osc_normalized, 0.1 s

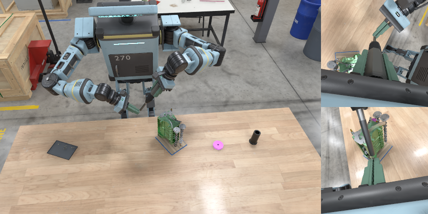R 457 22 250, 13 78 -61, 99 -17 0, 2. L 474 120 401, -9 -49 -87, -93 -28 25, 31. Base. Camera 1338 77 1191, -69 6 -72, 9 100 0

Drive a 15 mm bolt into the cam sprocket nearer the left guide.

[0.001, 0.011, 0.011, 0.000, 0.000, 0.000, 1.00, 0.000, 0.000, 0.000, 0.000, 0.000, 0.000, 1.00, 0.000, 0.000, 0.000]
